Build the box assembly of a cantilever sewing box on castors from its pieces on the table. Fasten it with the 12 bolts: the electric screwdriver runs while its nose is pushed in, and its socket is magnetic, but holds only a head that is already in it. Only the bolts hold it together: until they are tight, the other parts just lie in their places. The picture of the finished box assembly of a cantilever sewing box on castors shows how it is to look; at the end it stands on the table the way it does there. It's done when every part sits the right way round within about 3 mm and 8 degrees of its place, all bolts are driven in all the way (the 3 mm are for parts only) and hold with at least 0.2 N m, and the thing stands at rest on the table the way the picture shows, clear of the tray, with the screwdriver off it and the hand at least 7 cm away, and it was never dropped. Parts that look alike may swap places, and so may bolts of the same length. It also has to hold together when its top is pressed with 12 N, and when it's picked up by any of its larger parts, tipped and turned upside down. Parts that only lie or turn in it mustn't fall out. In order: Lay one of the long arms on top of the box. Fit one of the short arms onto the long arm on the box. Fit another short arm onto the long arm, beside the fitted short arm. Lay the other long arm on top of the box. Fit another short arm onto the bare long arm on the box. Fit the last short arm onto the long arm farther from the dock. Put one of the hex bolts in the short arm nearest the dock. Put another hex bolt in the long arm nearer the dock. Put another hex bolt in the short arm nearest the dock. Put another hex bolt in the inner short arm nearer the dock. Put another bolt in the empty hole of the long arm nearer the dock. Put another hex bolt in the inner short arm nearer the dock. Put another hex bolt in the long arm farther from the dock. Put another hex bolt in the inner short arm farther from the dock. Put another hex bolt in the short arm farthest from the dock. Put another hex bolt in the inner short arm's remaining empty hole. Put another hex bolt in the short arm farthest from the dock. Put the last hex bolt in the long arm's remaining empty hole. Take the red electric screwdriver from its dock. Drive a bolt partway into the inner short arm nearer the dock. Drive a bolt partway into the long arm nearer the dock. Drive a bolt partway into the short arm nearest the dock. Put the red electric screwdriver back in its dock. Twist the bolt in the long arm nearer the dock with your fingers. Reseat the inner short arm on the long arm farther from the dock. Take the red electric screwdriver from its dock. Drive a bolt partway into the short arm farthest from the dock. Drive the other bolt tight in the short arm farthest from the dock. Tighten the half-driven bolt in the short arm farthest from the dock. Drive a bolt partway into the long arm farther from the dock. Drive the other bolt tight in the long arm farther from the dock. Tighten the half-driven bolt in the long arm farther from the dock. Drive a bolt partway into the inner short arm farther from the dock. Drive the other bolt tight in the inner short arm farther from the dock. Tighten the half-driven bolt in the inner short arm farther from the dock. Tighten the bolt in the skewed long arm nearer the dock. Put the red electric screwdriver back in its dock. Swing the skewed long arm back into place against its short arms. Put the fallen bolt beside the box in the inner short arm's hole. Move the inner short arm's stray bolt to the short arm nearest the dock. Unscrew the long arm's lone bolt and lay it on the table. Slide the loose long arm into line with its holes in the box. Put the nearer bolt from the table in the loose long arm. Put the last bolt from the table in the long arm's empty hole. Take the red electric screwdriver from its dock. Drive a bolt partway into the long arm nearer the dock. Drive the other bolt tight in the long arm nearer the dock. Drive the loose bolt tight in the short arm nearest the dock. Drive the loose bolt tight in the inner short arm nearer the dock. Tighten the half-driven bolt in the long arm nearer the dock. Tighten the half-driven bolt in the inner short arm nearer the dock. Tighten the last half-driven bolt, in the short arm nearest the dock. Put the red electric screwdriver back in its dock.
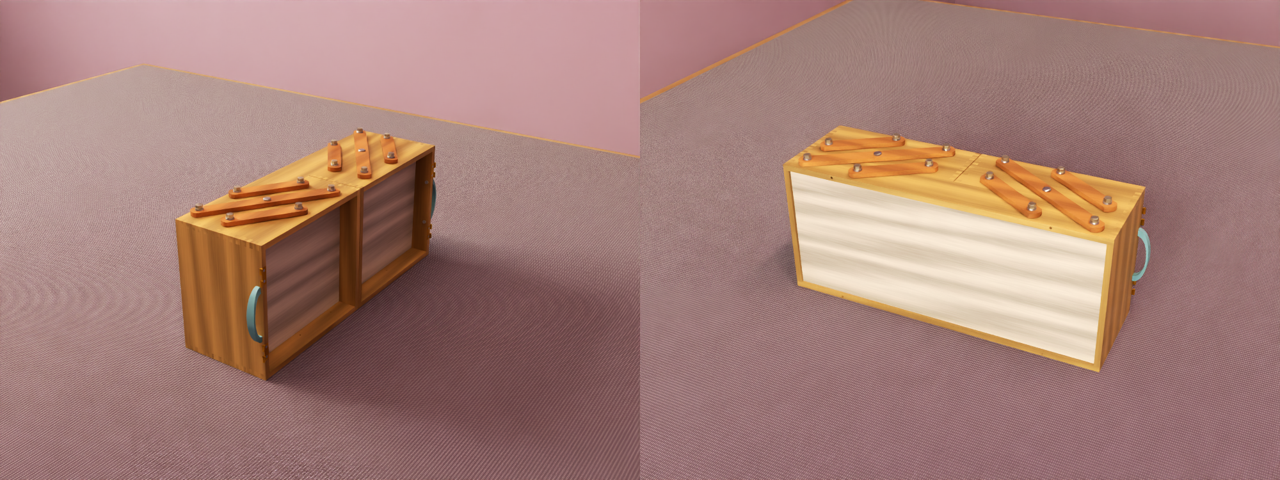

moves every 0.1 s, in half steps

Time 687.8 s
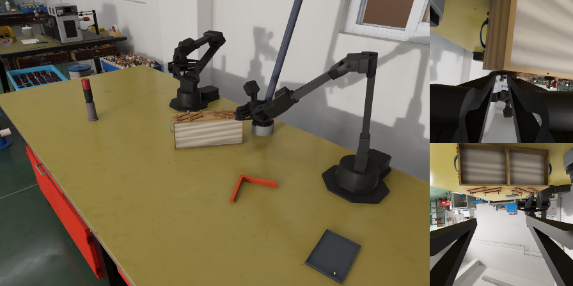C530 R476614574536536414592505540066 L529635542457542580411497454015

L494478499
L496472498
L502466495
L506460487
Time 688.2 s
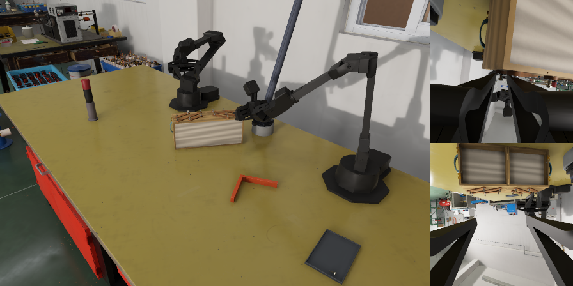C530 R476614574536536414592505540066 L528635542456542580412497453015

L508454473504496502500
L507454455506492496485
L503458434508486488500
L501466415511482481500
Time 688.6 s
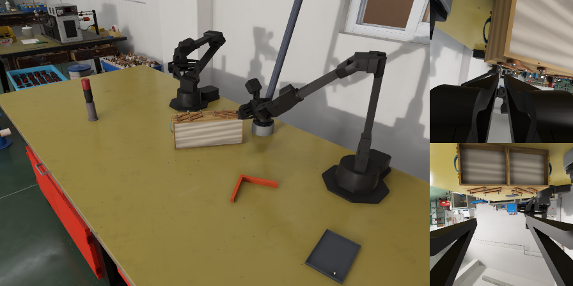C530 R476614574536536414592505540066 L530632539456543579413500451007

L499472394512476473500
L498480377511468465500
L501484365512464459500
L504490359511460457500
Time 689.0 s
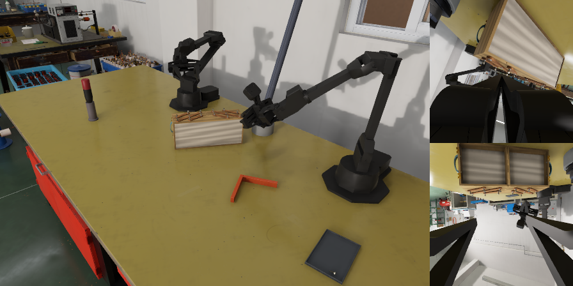C530 R476614574536536414592505540066 L530631519453548574425523437000

L507494356511460455500
L510496355511458457500
L511496354509456456500
L511494352508454458500
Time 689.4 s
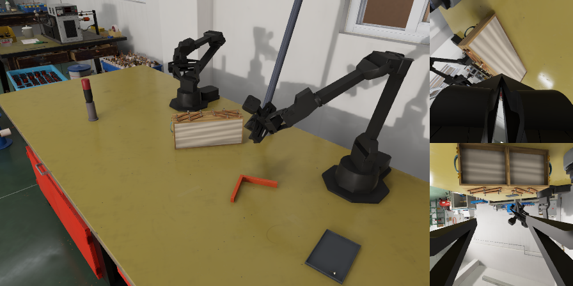C530 R476614574536536414592505540066 L531632497451557566452545425000

L514496351508452458500
L515496349506450457500
L515496349505448459500
L517498350505446459500
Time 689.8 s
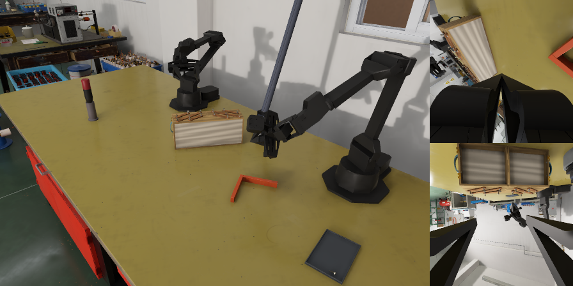C530 R476614574536536414592505540066 L535635473452568555490558419000

L522502352504444458500
L526506354504442458500
L528512355504440458500
L529512355503438460500
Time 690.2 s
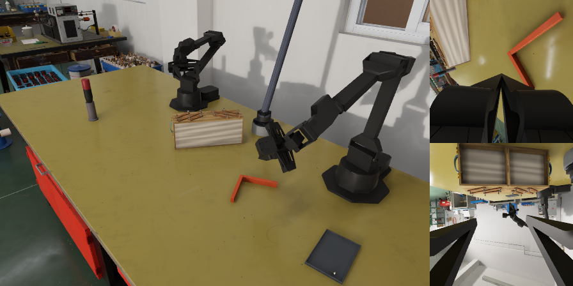C530 R476614574536536414592505540066 L540638451455579542532558425000

L533512357502436461500
L539510360500434461500
L542510361499432462500
L545512360498430464500
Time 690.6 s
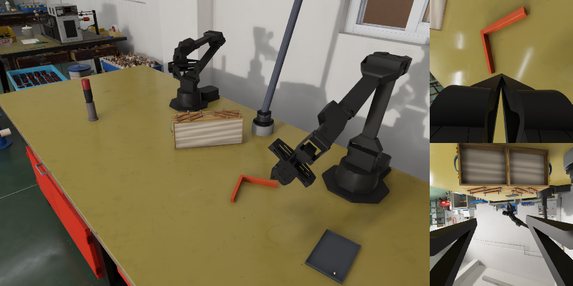C530 R476614574536536414592505540066 L545641432462587531565549443000

L546512358496430465500
L549512360496428465500
L551510361495426467500
L553510362492424468500
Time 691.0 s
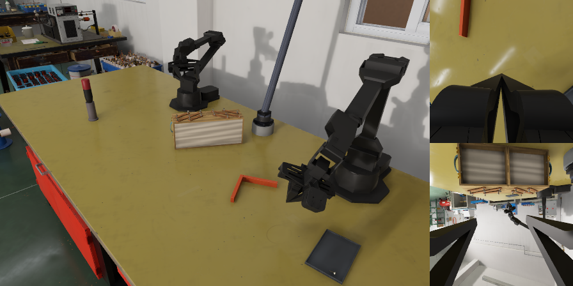C530 R476614574536536414592505540066 L555645409473595516593529480000

L556510361490422469500
L559508362488420468500
L563508364487420470500
L566508367486422472500
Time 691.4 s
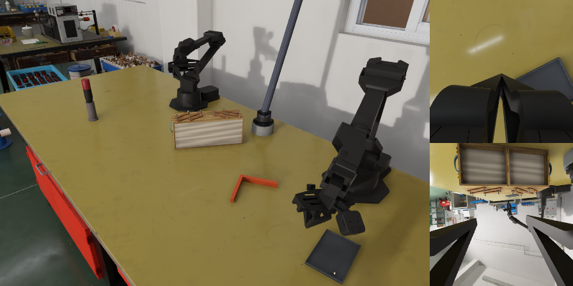C530 R476614574536536414592505540066 L564649389488599504597511524000

L562512375485428474500
L556516389486436478500
L544520412488448484500
L533522436490462487500
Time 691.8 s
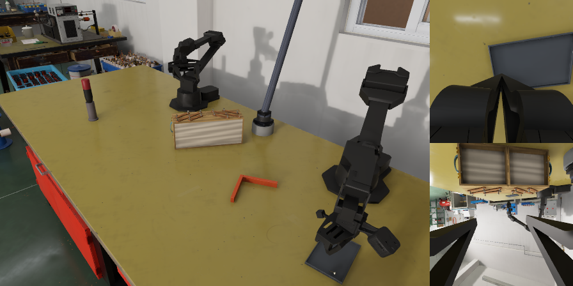C530 R476614574536536414592505540066 L574654373502600497582500558000

L518518455492476492500
L506510468493488497500
L498502475
hold
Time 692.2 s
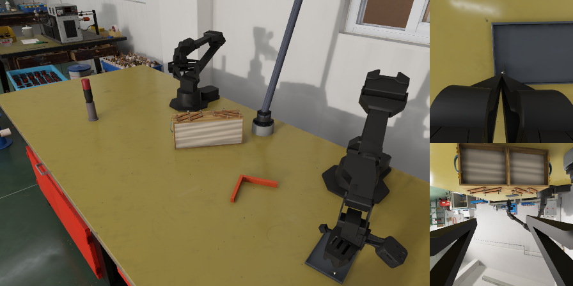C530 R476614574536536414592505540066 L577658369507600496576497565000

hold
hold
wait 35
L498490490
L501498494497498503500
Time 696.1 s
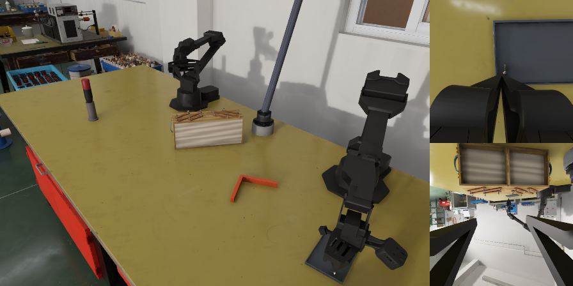C530 R476614574536536414592505540066 L576658368507600495576497565000

L501508498
L504518502499500502500
L505522502501500503500
L504520502
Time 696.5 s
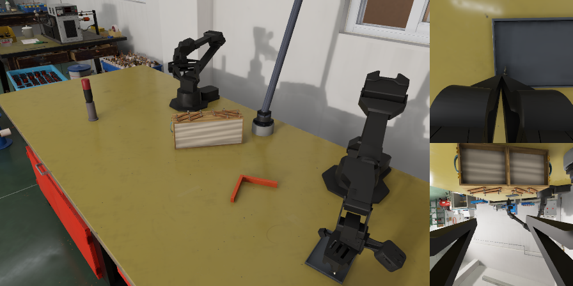C530 R476614574536536414592505540066 L576661368507600495576498565000

hold
hold
L503494497497500503500
L506490501
